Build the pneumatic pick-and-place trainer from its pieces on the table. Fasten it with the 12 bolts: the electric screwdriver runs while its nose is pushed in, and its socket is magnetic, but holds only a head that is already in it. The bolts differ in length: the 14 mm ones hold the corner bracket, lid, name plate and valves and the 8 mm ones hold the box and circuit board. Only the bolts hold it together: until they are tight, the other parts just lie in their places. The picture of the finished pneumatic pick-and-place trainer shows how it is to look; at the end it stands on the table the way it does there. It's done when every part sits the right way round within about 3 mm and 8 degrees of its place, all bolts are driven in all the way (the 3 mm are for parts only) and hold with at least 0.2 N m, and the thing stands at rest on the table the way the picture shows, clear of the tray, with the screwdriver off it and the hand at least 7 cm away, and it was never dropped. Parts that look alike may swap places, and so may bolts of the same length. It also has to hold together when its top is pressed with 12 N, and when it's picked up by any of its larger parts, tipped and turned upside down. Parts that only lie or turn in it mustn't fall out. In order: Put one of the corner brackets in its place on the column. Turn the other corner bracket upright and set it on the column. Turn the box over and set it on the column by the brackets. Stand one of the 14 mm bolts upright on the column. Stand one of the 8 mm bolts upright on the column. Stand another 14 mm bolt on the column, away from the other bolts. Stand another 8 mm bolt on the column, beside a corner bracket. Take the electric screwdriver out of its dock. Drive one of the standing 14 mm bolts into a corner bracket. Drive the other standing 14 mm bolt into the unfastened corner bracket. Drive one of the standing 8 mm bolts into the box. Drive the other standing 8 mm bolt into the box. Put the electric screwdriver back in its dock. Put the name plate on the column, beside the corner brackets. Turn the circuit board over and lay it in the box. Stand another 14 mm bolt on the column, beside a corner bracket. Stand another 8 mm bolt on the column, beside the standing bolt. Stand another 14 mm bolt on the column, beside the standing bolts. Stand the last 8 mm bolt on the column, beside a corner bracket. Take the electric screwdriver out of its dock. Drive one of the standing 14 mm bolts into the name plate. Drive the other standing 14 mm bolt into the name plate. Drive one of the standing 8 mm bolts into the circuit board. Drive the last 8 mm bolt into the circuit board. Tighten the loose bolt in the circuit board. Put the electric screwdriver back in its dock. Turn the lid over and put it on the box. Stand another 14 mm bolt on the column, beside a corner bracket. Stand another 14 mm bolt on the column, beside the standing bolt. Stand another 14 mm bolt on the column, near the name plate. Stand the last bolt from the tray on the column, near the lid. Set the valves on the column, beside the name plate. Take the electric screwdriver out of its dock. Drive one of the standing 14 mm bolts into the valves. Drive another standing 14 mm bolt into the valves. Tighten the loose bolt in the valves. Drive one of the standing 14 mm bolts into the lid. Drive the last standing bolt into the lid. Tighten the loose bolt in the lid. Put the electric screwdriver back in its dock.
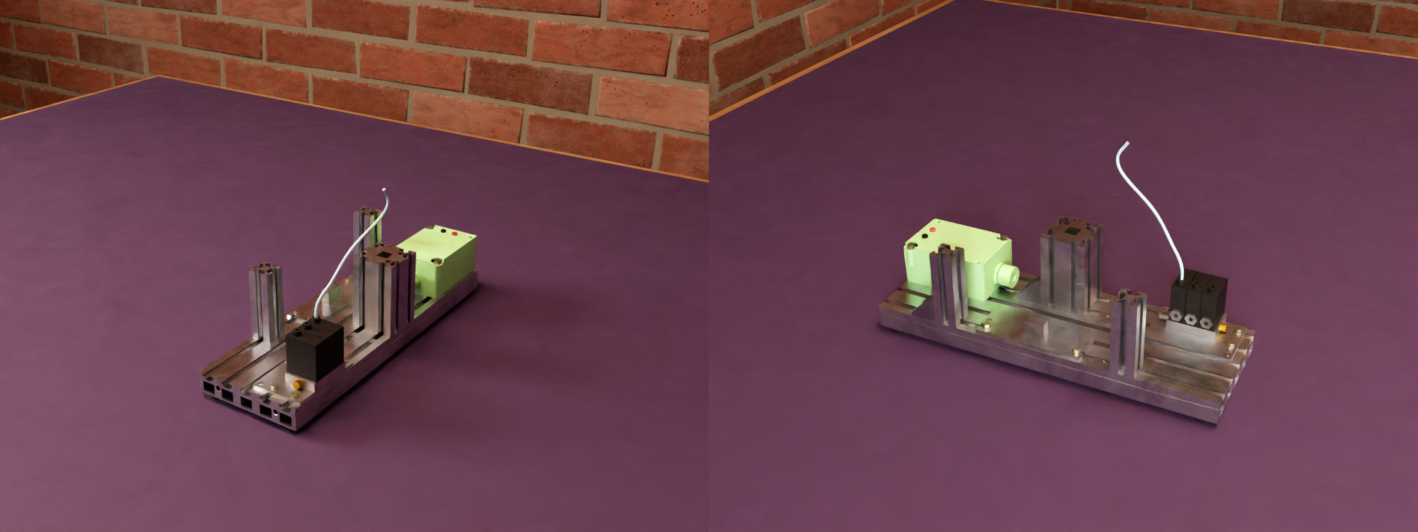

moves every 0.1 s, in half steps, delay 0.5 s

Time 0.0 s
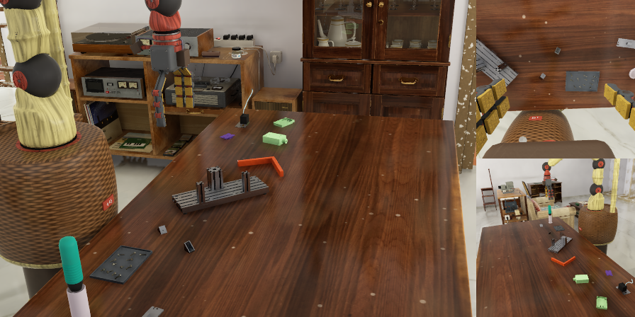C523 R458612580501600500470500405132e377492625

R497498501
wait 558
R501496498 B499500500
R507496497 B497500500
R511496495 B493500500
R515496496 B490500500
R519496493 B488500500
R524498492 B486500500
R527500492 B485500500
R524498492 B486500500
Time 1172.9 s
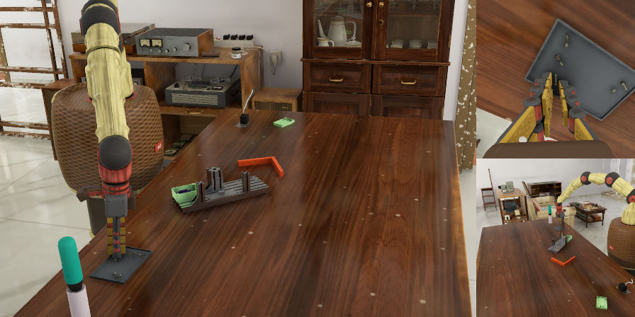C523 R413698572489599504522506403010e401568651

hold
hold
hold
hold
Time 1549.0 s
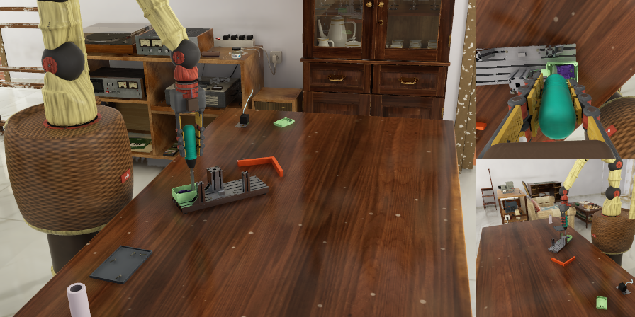C523 R459658642498600498409497459036e398508670

hold
hold
hold
hold
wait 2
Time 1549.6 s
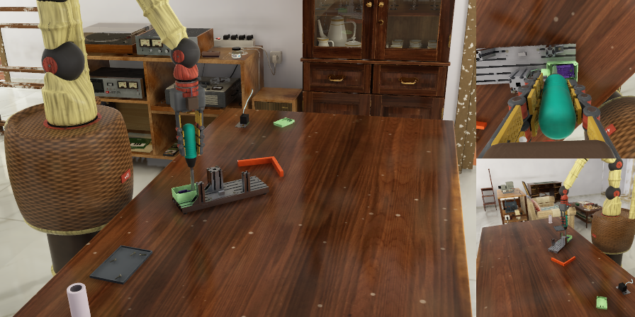C523 R459657642498600498409497459036e398508670

hold
hold
hold
hold
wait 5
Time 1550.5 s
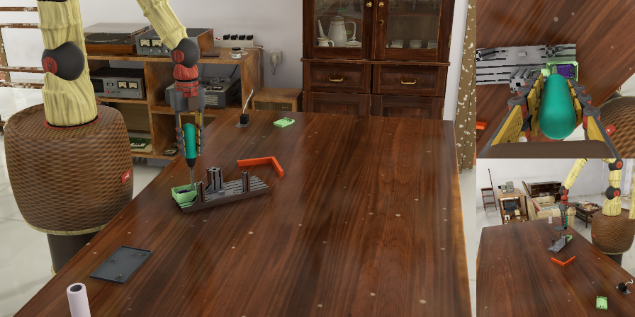C523 R459657642498600498409497459036e398508670

hold
hold
hold
hold
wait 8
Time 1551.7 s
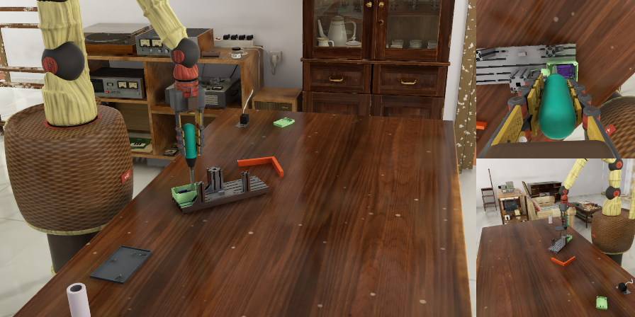C523 R459657642498600498409497459036e398508670

hold
hold
hold
hold
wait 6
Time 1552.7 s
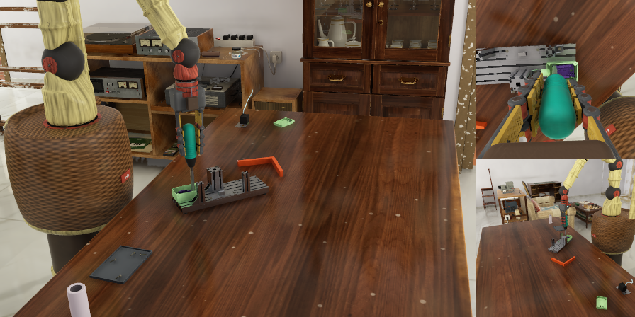C523 R459657642498600498409497459036e398508670

hold
hold
hold
hold
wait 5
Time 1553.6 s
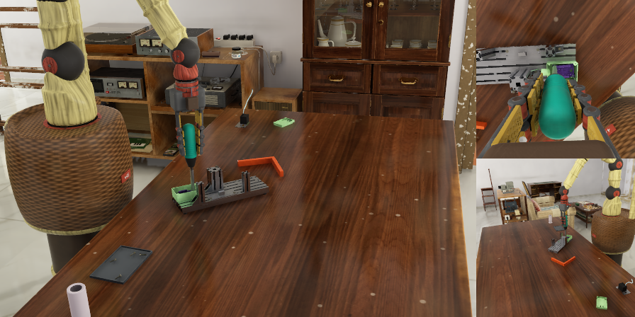C523 R459657642498600498409497459036e398508670

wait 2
R500498500
R502500501
R502502501
R500500500
R498498499
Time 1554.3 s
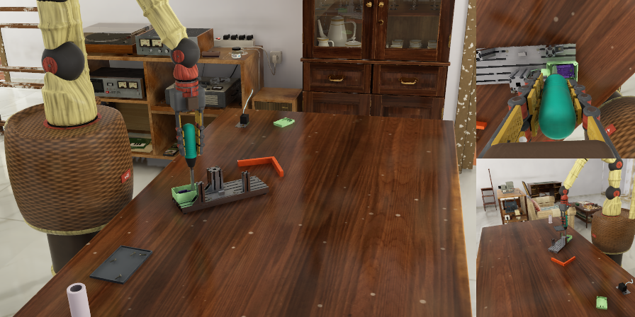C523 R459657642498600498409497459036e398508670

hold
hold
hold
hold
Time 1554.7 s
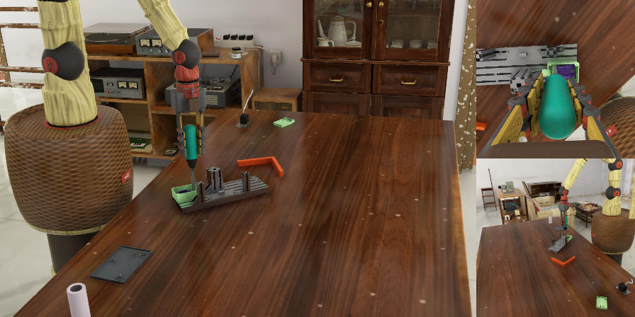C523 R460658642498600498409497459036e399508670

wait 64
R498492499
R500488500
R500486500
hold
hold
hold
hold
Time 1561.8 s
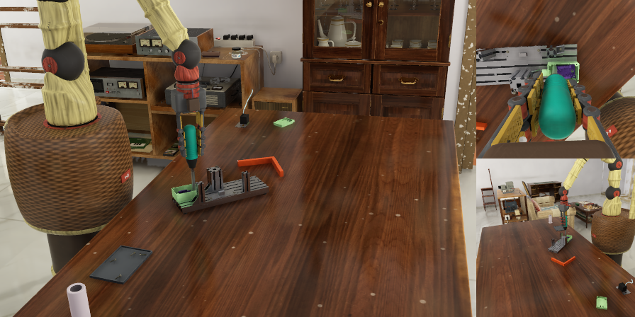C523 R460658642498600498409497459036e399508670

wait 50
R496496499
R493498500
R493498500
R496498499
R498498499
hold
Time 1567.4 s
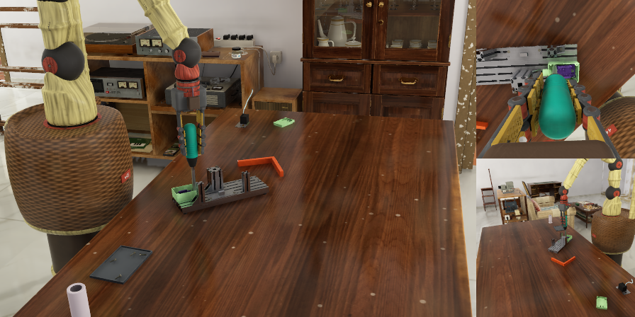C523 R460657642498600498409497459036e399508670

R497498501
hold
R496498502
hold
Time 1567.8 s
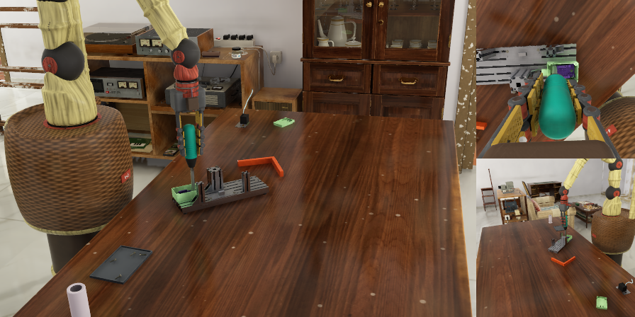C523 R460658642498600498409497459036e399508670

R496498499
R498496499
hold
hold
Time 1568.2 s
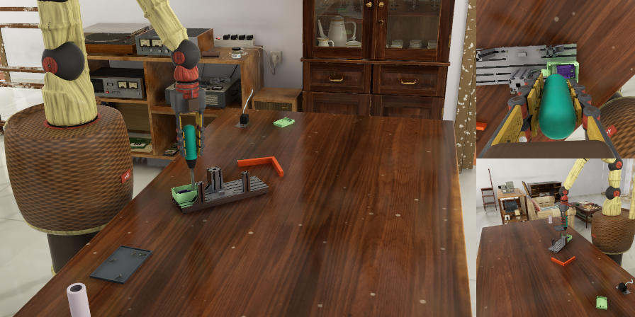C523 R460658642498600498409497459036e399508670

hold
hold
hold
hold
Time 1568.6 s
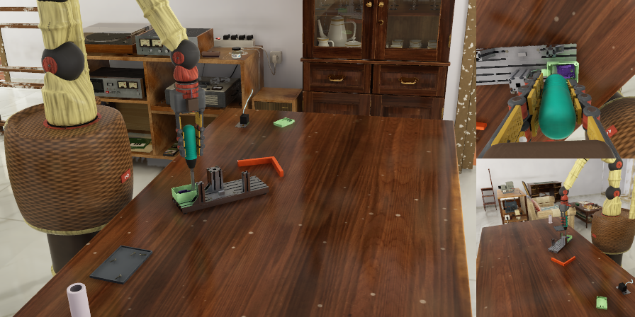C523 R460658642498600498409497459036e399508670

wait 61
R497494501
R497490501
R498484499
R498484499
hold
hold
hold
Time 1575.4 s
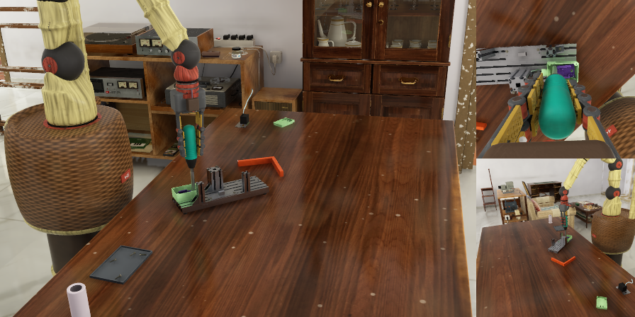C523 R460658642498600498409497459036e399508670

hold
hold
hold
hold
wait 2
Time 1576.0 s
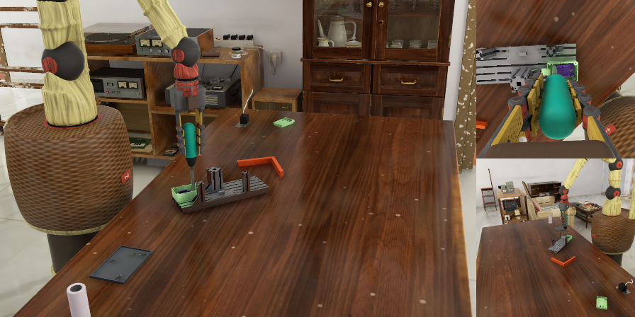C523 R460657642498600498409497459036e398508670

hold
hold
hold
hold
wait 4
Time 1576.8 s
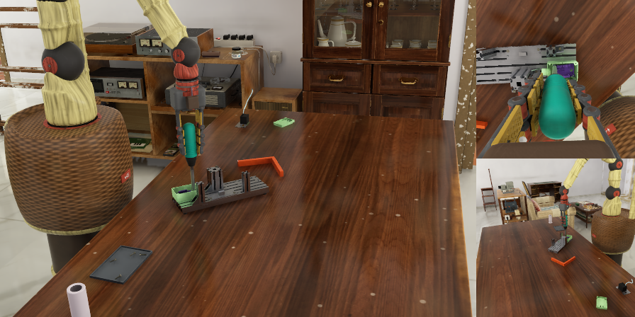C523 R460657642498600498409497459036e398508670

hold
hold
hold
hold
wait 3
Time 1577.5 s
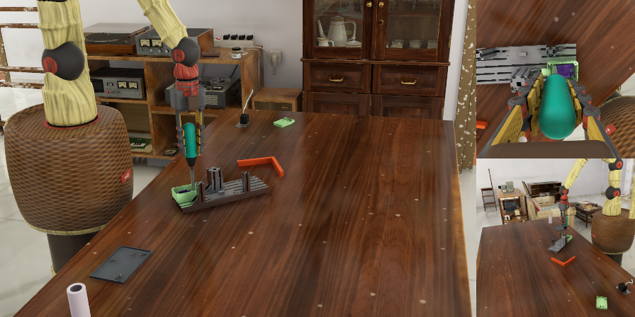C523 R460657642498600498409497459036e398508670

hold
hold
hold
hold
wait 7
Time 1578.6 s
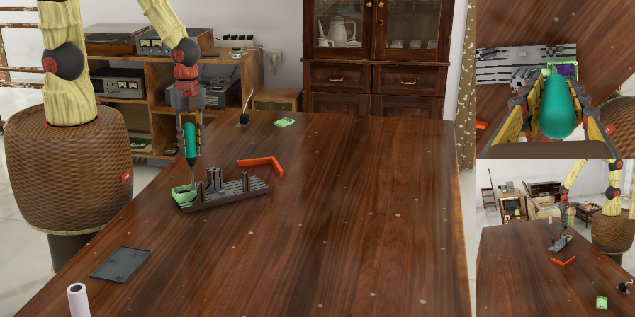C523 R460657642498600498409497459036e398508670

hold
hold
hold
hold
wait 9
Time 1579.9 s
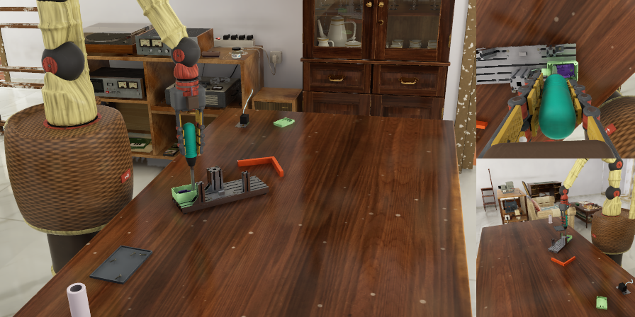C523 R460657642498600498409497459036e398508670

hold
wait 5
R498496499
R498500499
R498502499
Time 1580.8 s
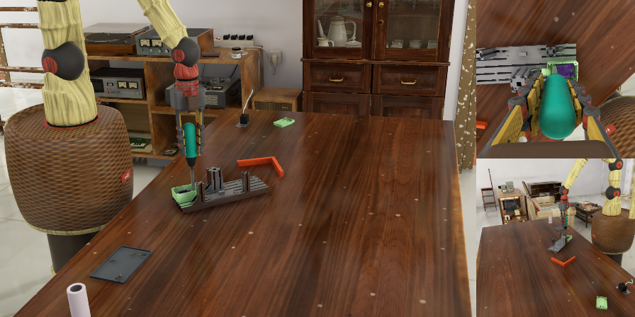C523 R460657642498600498409497459036e398508670

R497502501
R497500501
R497500501
R498498499
R498494499
hold
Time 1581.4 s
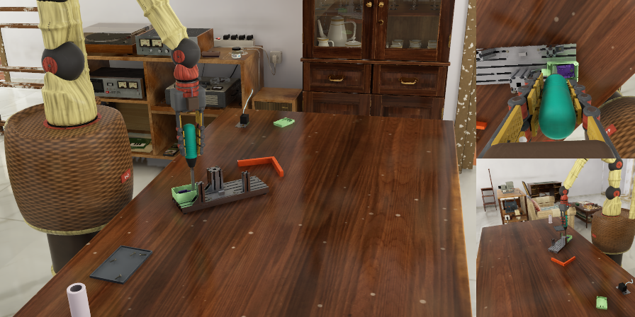C523 R460658642498600498409497459036e399508670

hold
R497496501
hold
hold
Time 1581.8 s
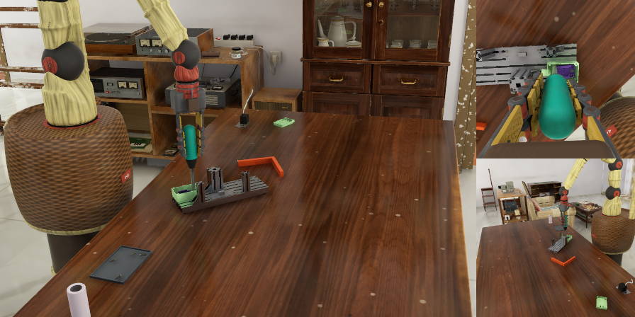C523 R460658642498600498409497459036e399508670

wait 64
R498492499
R498488499
R498486499
hold
hold
hold
hold
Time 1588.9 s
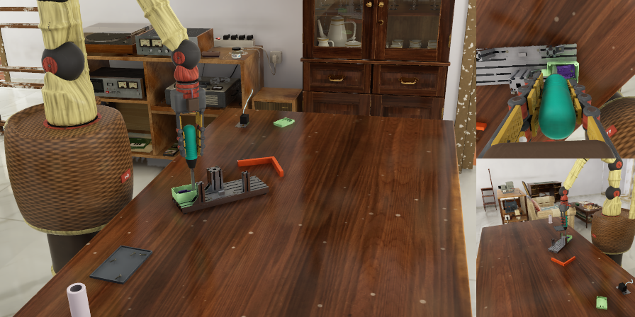C523 R460658642498600498409497459036e399508670

hold
hold
hold
hold
hold
